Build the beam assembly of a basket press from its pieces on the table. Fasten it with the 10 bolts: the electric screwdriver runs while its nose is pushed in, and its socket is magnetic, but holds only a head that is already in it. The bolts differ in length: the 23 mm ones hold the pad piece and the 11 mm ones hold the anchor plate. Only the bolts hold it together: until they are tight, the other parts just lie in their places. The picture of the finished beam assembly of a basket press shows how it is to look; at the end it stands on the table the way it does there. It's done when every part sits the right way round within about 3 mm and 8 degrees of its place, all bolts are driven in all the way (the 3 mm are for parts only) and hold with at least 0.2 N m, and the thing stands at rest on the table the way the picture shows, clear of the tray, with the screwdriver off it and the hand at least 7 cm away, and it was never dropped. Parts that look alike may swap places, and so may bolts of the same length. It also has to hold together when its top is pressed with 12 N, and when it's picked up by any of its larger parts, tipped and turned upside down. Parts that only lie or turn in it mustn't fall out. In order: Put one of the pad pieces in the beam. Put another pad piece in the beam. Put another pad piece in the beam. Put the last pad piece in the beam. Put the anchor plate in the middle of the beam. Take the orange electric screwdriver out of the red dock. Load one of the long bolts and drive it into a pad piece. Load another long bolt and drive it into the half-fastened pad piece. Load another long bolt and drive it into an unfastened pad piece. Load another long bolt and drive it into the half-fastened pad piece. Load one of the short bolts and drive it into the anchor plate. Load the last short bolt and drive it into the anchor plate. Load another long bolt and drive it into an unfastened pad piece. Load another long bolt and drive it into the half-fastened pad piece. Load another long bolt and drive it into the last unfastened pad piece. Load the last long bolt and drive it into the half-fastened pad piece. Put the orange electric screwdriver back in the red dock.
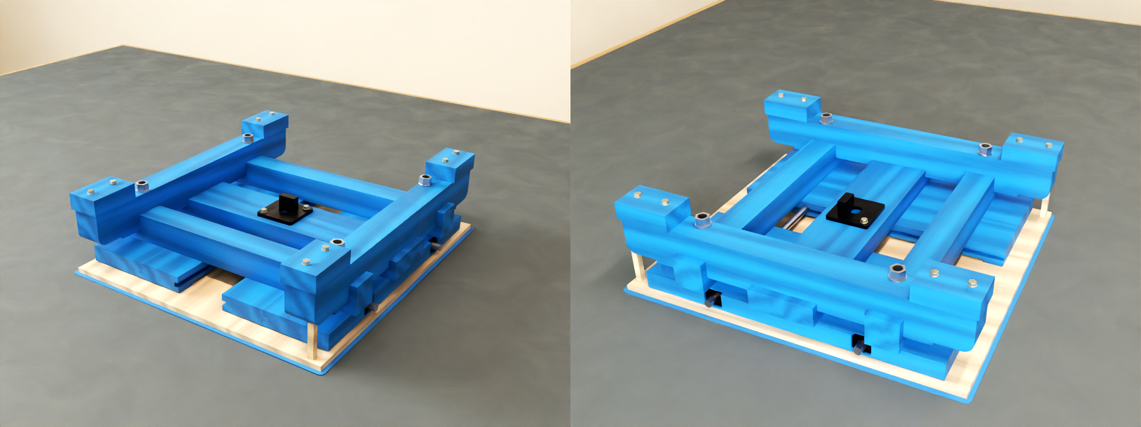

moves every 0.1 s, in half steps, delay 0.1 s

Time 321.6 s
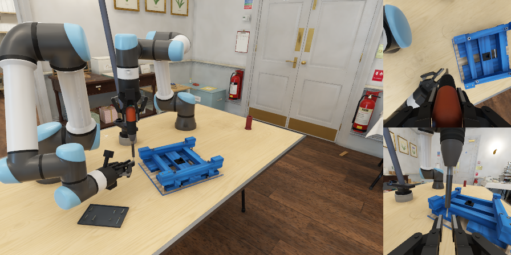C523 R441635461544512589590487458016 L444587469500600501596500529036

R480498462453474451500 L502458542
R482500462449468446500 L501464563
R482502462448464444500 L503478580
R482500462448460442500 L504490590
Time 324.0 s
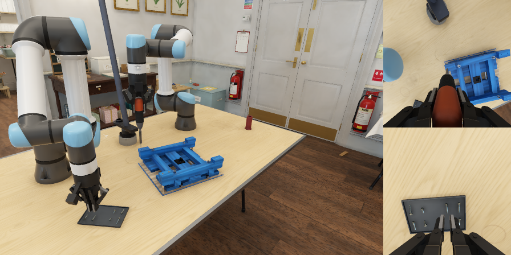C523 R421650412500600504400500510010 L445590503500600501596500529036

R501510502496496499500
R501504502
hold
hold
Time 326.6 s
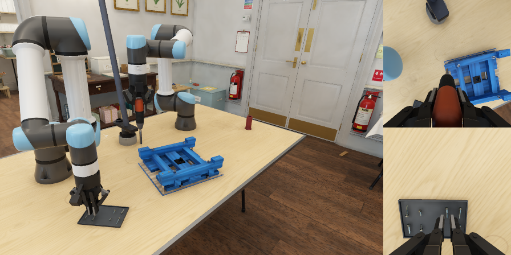C523 R421652412500600501400500507010 L446590502500600501596500529036

L500506500
L500510500
L500514500
L500518500
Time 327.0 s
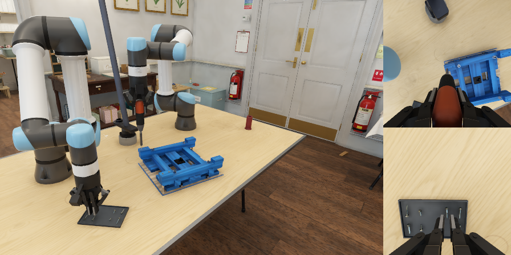C523 R421652412500600501400500507010 L446593502500600501596500529036

L500520500
L500516500
L500514500
L502514499
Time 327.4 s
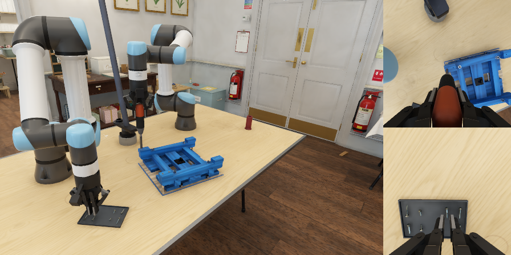C523 R421652412500600501400500507010 L446597502500600501596500529036

hold
L503508501
hold
L501508504
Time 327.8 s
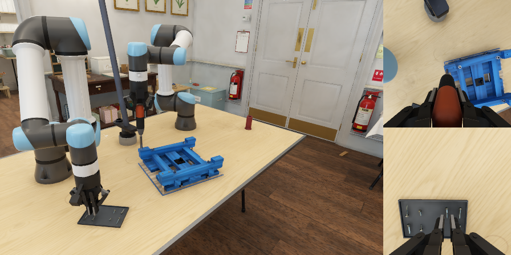C523 R421652412500600501400500507010 L446597502499600501596501529036

L499510504
L497510503
L496510499
hold
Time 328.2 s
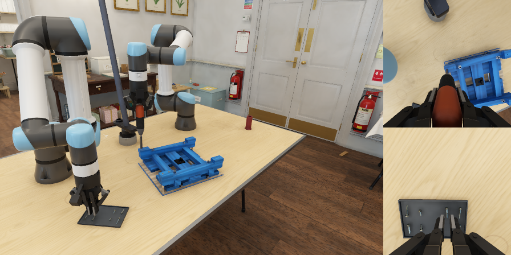C523 R421652412500600501400500507010 L446597503500600500596500529036

L501510497
hold
L502510499
hold
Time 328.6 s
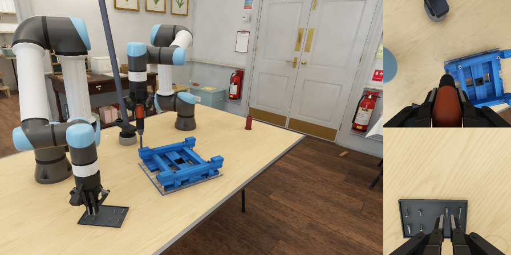C523 R421652412500600501400500507010 L446597502500600501596500529036

hold
hold
L501508502
hold
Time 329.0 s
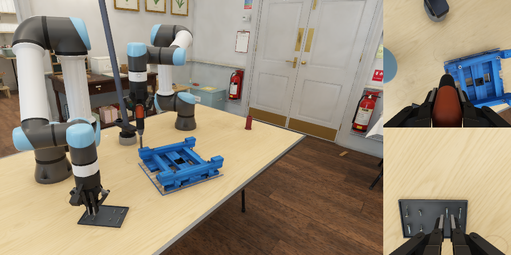C523 R421652412500600501400500507010 L446597502500600501596500529036

hold
hold
L500510500
hold
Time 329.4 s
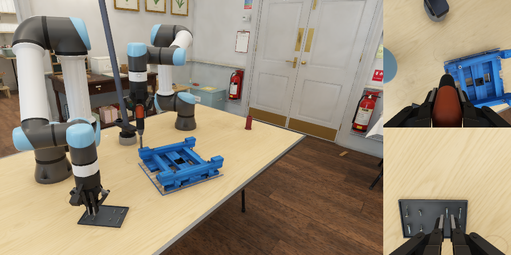C523 R421652412500600501400500507010 L446597502500600501596500529036

hold
hold
hold
hold
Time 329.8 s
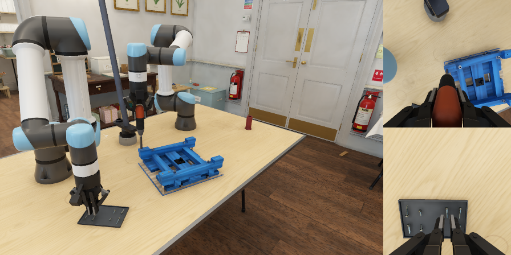C523 R421652412500600501400500507010 L446598502500600501596500529036

hold
L501510502
hold
hold
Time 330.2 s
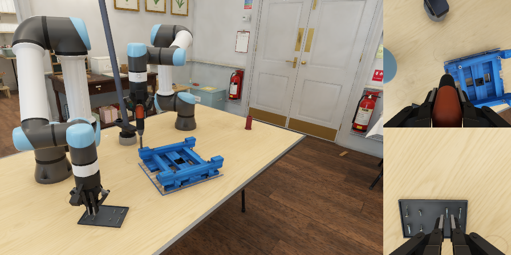C523 R421652412500600501400500507010 L446598502500600501596500529036

hold
hold
L500510500
hold
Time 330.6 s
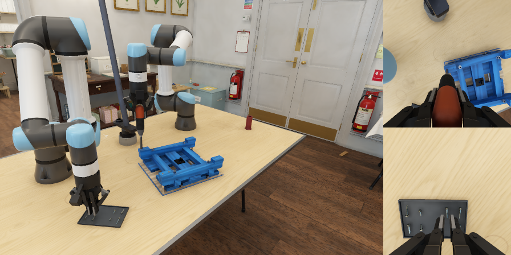C523 R421652412500600501400500507010 L446598502500600501596500529036

hold
hold
hold
hold
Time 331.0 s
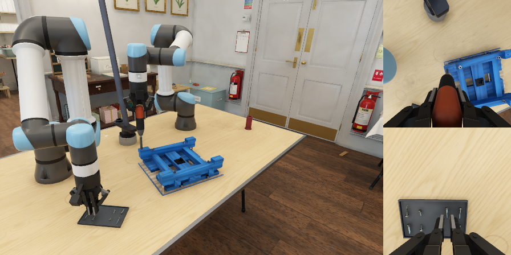C523 R421652412500600501400500507010 L446598502500600501596500529036

hold
hold
L502510499
hold
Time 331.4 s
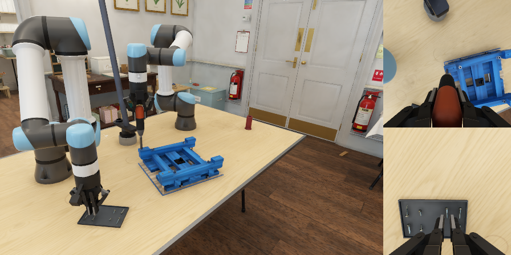C523 R421652412500600501400500507010 L446598502500600501596500529036

hold
hold
hold
L501508502
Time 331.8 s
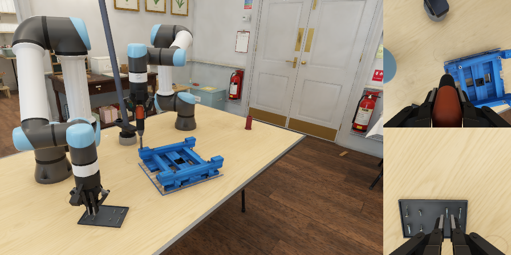C523 R421652412500600501400500507010 L446598502499600501596500529036

hold
L501510502
hold
hold
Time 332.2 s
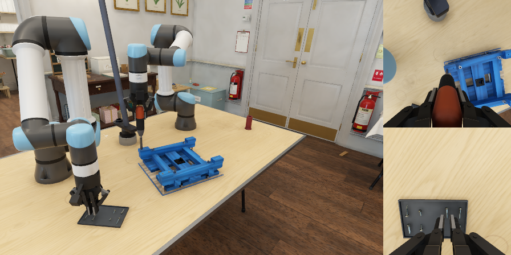C523 R421652412500600501400500507010 L446598502499600501596500529036

L500508500
hold
L500510500
hold
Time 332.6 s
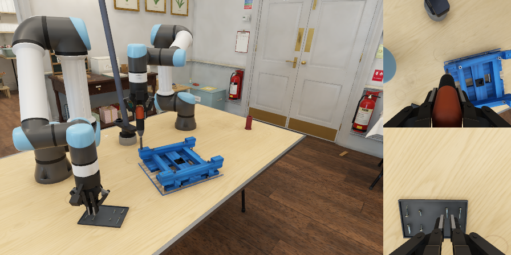C523 R421652412500600501400500507010 L446598502500600501596500530036

hold
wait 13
R500504500
R500512500500498500500
R501518502500496500500
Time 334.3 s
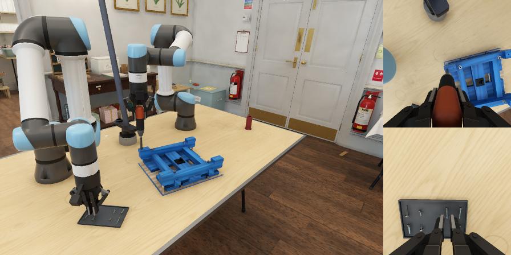C523 R421653412500600501400500506010 L446598502500600501596500529036

R501518502500496500500
R500514500500496500500
R500510500
R500510500
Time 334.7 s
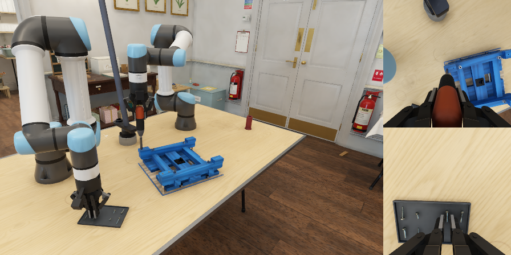C523 R421656412500600501400500503010 L446598502500600501596500529036

R500508500
hold
hold
R500502500500500500497
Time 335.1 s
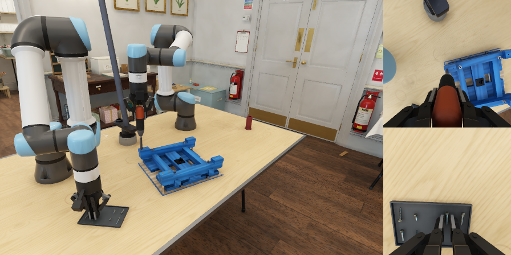C523 R421657413500600501400500503010 L446598502500600501596500529036

hold
R500502500500500500504
hold
R500500500
